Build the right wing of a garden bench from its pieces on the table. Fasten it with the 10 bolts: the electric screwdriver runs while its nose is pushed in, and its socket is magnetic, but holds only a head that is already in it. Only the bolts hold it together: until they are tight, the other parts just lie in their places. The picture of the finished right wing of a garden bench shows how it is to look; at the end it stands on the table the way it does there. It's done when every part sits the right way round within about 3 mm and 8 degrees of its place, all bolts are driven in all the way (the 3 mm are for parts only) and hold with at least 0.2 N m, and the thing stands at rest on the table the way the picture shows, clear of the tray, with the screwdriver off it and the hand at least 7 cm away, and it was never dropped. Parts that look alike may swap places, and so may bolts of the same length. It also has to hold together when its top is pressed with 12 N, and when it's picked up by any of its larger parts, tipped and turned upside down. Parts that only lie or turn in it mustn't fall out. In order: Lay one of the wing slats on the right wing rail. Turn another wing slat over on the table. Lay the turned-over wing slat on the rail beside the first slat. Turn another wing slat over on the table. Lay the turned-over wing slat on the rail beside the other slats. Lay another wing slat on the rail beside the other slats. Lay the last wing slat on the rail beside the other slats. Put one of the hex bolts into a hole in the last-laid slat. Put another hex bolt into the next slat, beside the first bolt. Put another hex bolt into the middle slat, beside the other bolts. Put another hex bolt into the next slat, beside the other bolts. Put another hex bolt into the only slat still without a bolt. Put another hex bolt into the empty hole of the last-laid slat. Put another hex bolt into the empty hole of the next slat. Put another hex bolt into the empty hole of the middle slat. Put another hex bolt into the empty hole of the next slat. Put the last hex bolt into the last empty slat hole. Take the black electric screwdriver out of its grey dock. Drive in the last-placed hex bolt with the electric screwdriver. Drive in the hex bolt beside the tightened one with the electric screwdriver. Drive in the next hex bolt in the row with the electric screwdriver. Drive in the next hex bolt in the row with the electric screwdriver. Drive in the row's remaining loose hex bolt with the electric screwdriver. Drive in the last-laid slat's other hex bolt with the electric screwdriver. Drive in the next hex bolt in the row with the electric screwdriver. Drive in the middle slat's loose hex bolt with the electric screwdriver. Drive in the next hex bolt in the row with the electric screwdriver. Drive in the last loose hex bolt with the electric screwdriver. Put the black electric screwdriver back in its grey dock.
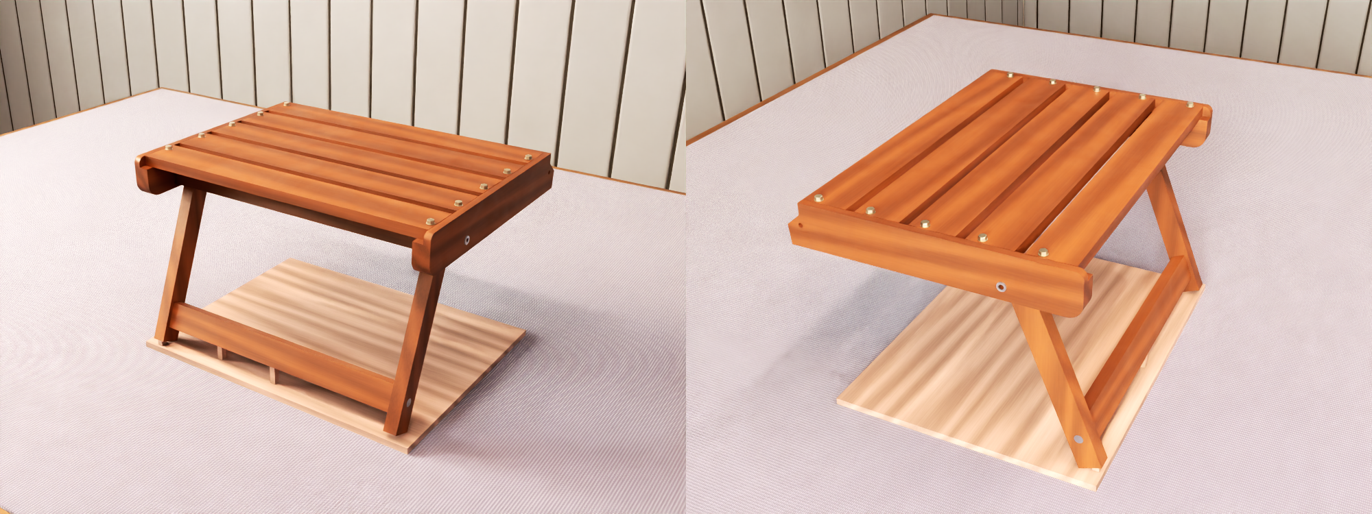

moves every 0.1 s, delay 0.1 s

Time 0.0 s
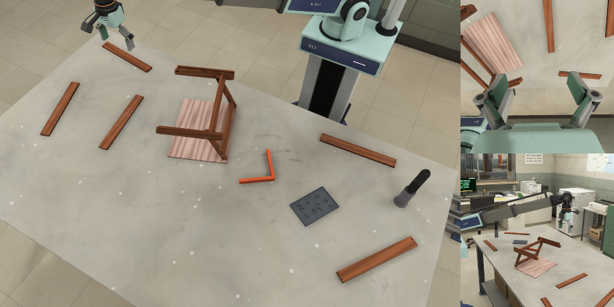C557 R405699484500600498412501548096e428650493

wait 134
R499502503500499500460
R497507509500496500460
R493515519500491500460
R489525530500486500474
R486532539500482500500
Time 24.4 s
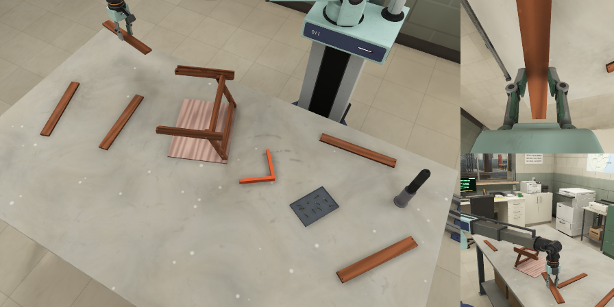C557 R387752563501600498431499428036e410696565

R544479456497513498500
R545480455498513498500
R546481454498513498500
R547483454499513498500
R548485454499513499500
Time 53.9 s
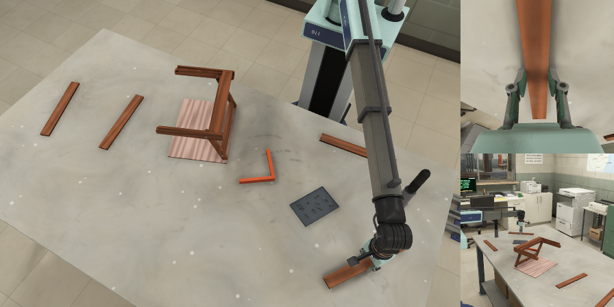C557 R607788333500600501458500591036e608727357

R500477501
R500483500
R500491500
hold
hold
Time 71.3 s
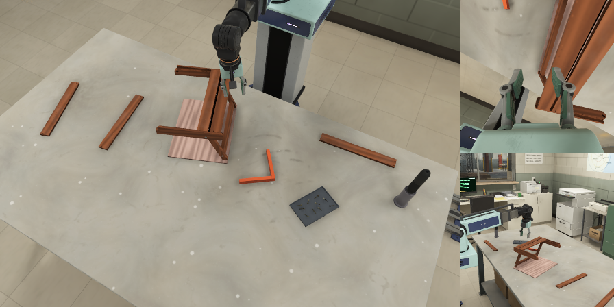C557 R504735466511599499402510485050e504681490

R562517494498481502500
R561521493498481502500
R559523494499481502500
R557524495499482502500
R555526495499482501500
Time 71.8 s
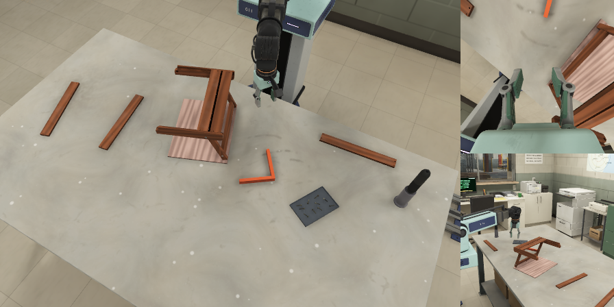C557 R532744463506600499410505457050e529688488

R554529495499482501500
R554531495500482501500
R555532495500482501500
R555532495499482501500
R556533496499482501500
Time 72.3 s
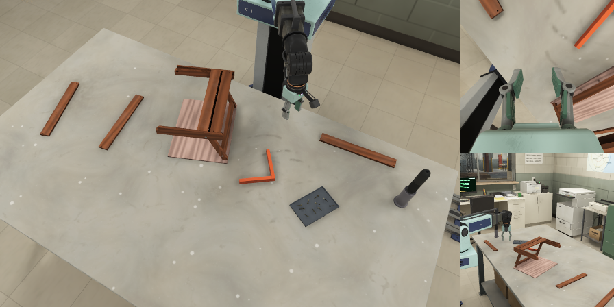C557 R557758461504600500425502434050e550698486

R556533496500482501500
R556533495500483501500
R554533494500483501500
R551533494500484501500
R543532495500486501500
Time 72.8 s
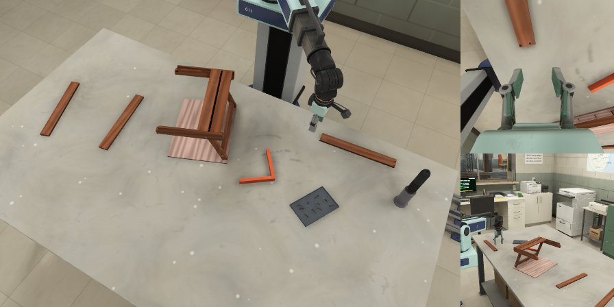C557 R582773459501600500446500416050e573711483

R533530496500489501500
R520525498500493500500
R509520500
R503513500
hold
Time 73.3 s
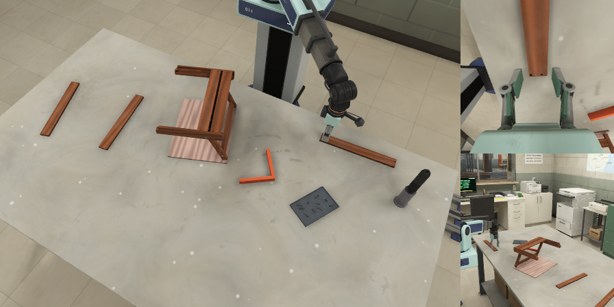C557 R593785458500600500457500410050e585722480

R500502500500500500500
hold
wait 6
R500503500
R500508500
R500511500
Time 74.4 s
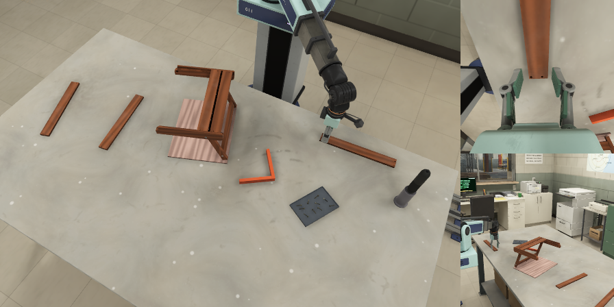C557 R593786458500600500457500410050e585723480

R500512499
R499510500
hold
R500502500
R500500500500500500486
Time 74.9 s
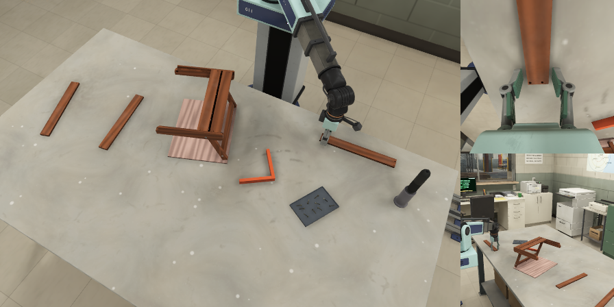C557 R593791458500600500457500410050e585727480

hold
hold
hold
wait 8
R500496500
R500488500
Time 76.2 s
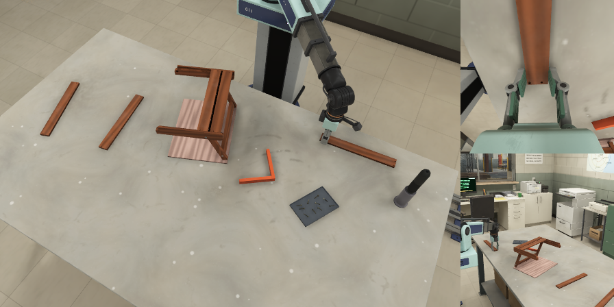C557 R593791458500600500457500410037e585727480

R499476500
R498461500
R496450500
R493442502
R489439504
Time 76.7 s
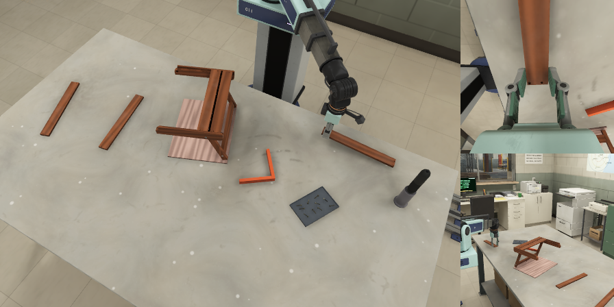C557 R592778458500600500457500410037e584717481

R485438507
R482439509
R478441511
R474443513
R469445515
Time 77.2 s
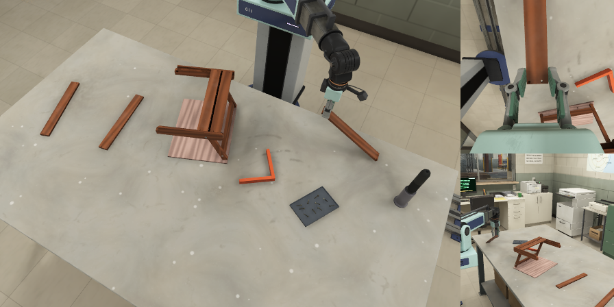C557 R586750461500600500458500409037e578694484

R465448518
R462454519
R462461519
R465470518
R471478515
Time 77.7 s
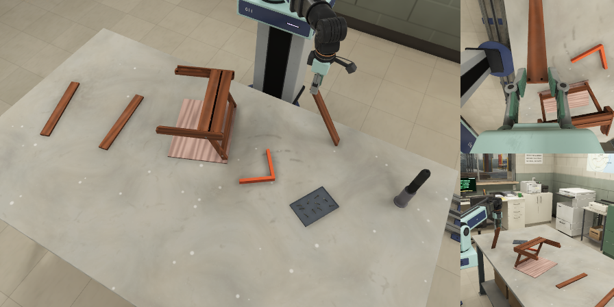C557 R570728468501600499458500409037e565675492

R477486511
R484492507
hold
hold
hold
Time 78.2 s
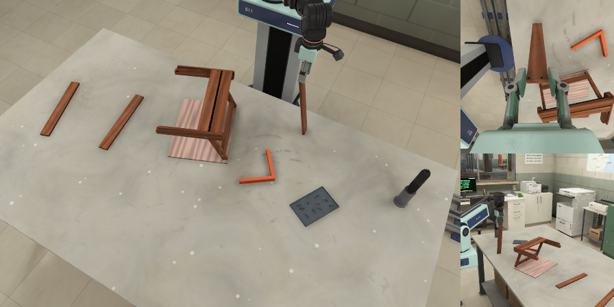C557 R561721473500600499458500409037e557670497

hold
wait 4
R504499497
R511499493
R524499487
R538500481
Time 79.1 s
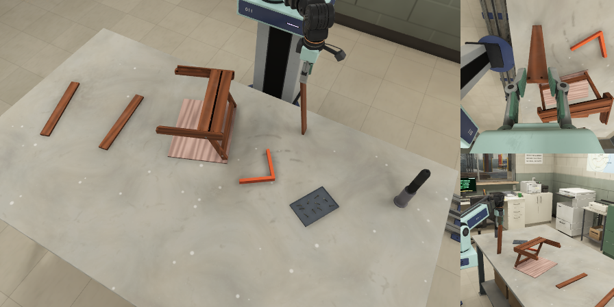C557 R563721472500600500458500409037e559670496

R549502476
R556506472
R557511472
R557516472
R556522473
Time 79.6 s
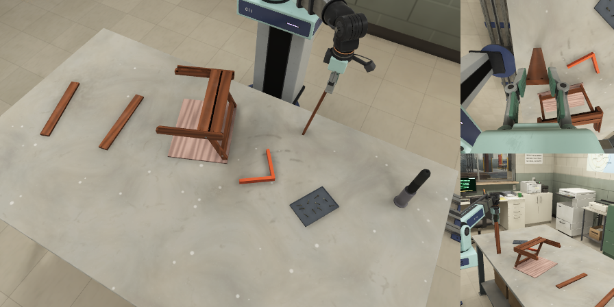C557 R585723461500600500458500409037e576670485

R555527475
R552531476
R550534476
R547539477
R545543478
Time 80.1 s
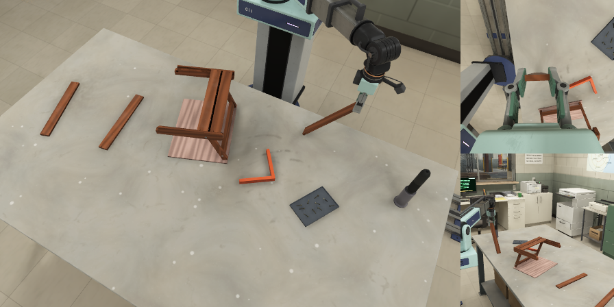C557 R609735450500600500458500409037e598679473

R542547481
R540550482
R536553485
R531555488
R525556490
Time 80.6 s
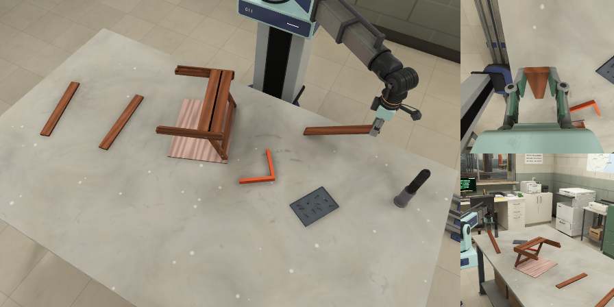C557 R628757441500600500458500409037e615697463

R520558491499499500500
R515554492
R511549494
R507539496500500499500
R504531498
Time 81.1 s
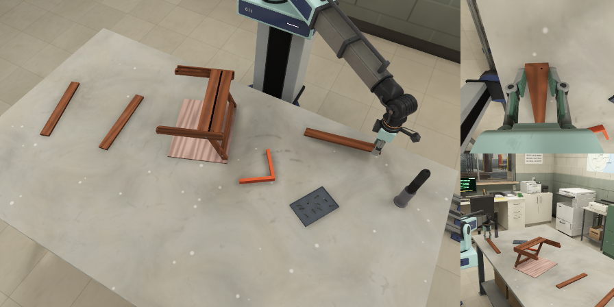C557 R635782438499600500458500409037e623719459

R502523499
R501517499500500500513
R500511499
hold
hold
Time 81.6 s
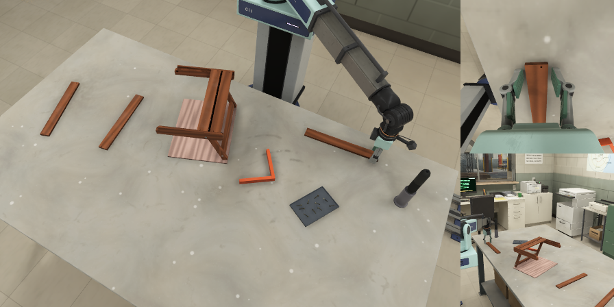C557 R636791437500600500458500409050e624728458

hold
R496500502
R489499505
R479498510
R468497514
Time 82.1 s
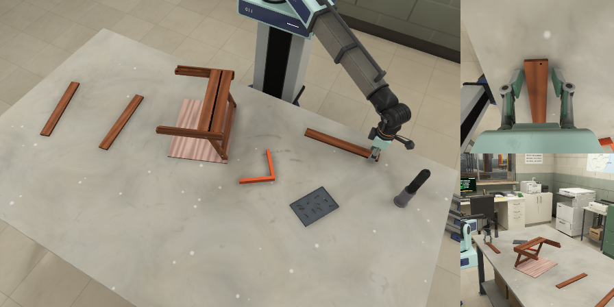C557 R634791438500600500458500409050e623728459

R460497518
R456496520
R459496520
R464497517
R472498513
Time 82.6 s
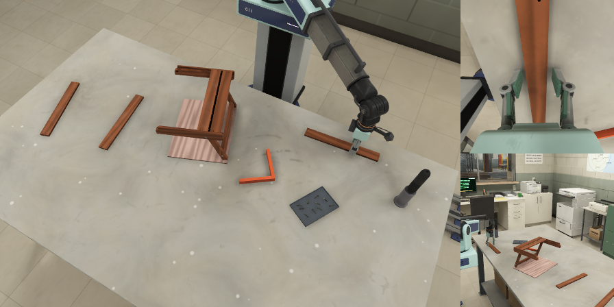C557 R616789446500600500458500409050e607727467

R480499509
R489499506
hold
hold
hold
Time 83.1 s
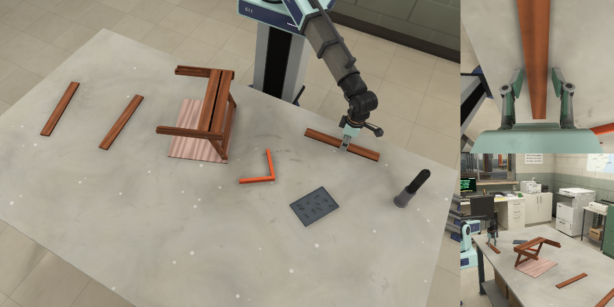C557 R610788450500600500458500409050e600726471

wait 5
R497500501
R494501503
R492503503
R494505503
R497505502
R499503501
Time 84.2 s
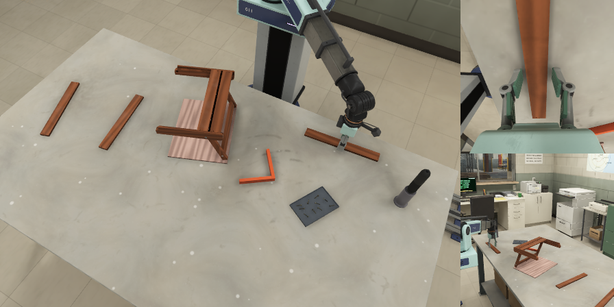C557 R607789450500600500458500409050e598727472

hold
R500500500500500500475
hold
R500500500
hold
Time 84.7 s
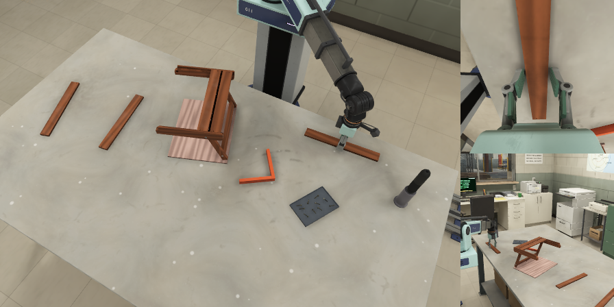C557 R607790451500600500458500409036e598727473

hold
hold
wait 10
R500496500
R499488501
R493477502500502500500
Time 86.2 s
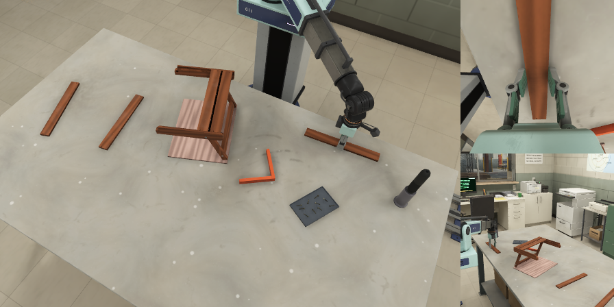C557 R607789451500600500458500409036e598727473

R482466503500505500500
R468462504501509499500
R456461506502512499500
R448464507502514499500
R446466508502515500500
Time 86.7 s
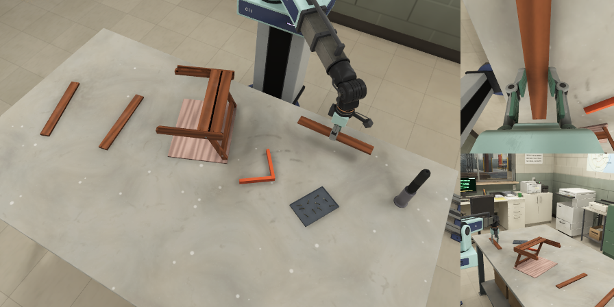C557 R595774452501600501448502415036e588715474

R445468508503516500500
R445469508503516500500
R445470508503516500500
R444471509503516501500
R443471509503516501500
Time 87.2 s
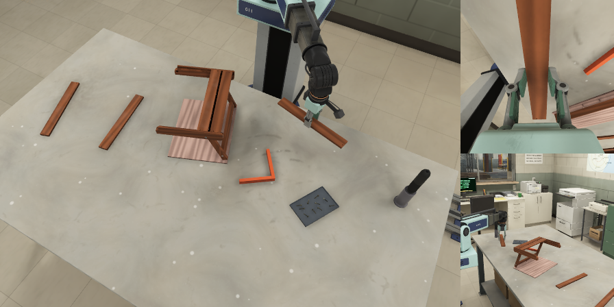C557 R570760456503600505429505430036e567702477

R443471508503516501500
R444471507503516501500
R444471507503516501500
R443473507502516501500
R441474507502516500500
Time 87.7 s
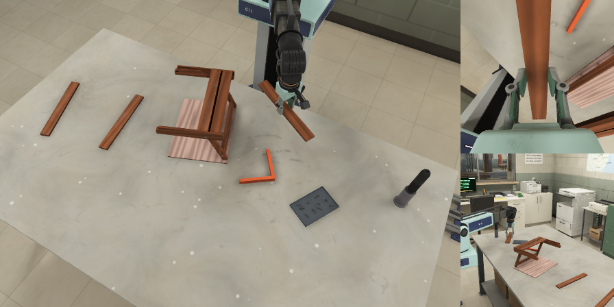C557 R547748459504600508415508448036e545692479

R441477508501515500500
R441478509500515500500
R441481509499515500500
R440483508499516499500
R438487507499516499500
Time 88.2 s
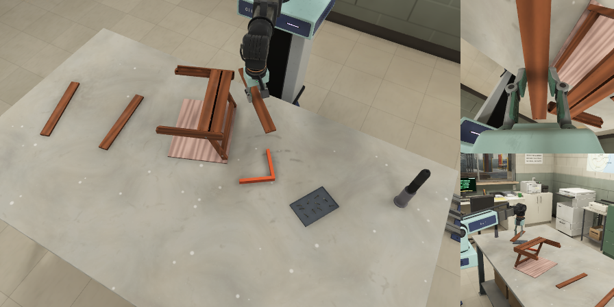C557 R517736463507599508404509473036e521683482

R438490507498515499500
R437493508497515498500
R436495509497515498500
R436498509496515497500
R438502508496514497500
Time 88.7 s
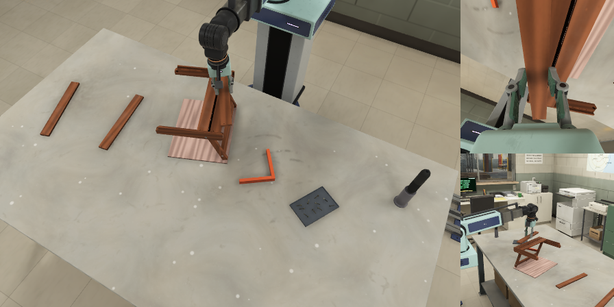C557 R489732466512599502401512496036e495679487

R446506507497512497500
R456511506498510498500
R469514504498507499500
R483515502
R493512501
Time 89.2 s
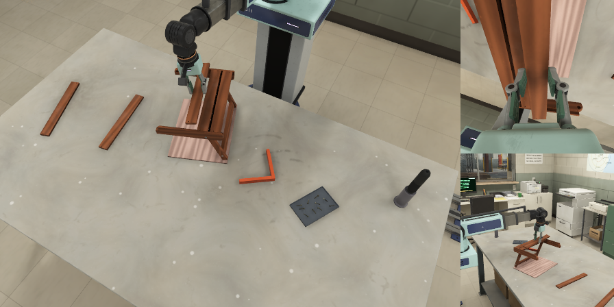C557 R468736469516599495402517512036e474682492

R499506500500501500500
R500502500
hold
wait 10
R500501500
R500504501
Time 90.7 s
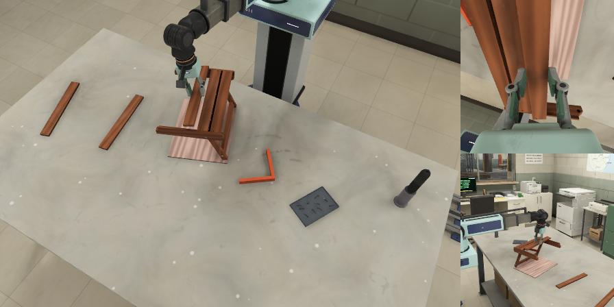C557 R467739469516599495402517513036e472684492

R500507501
R500507501
R500506501
R500503502
R500502503
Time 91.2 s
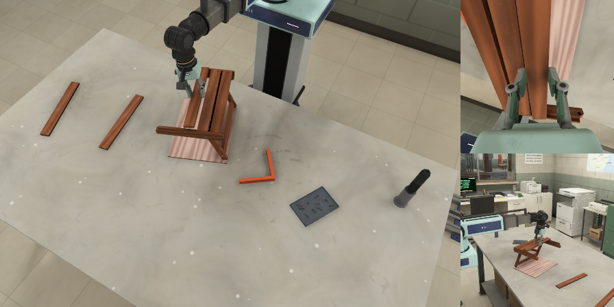C557 R467741469516599495402517513036e472687492

R500501502
R500502501501500500500
R500504501502500499500
R500504501
R500505501502500500500
